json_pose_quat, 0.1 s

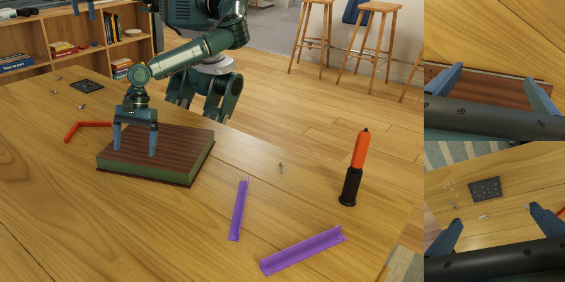R 300 -356 328, 0 0 -100, 0 100 0, 110. L 618 342 111, 32 14 -94, 38 -92 -1, 100. Base. Camera 1113 1070 661, -64 -56 -52, -66 75 0
{"right": {"position": [0.300, -0.356, 0.328], "rotation": [0.001, -0.001, 1.000, 0.000], "gripper": 0.110}, "left": {"position": [0.618, 0.342, 0.111], "rotation": [0.039, -0.965, -0.192, -0.171], "gripper": 0.100}, "base": [0.000, 0.000, 0.000]}

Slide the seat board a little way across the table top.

{"left": {"position": [0.627, 0.361, 0.101], "rotation": [0.039, -0.961, -0.205, -0.184]}}
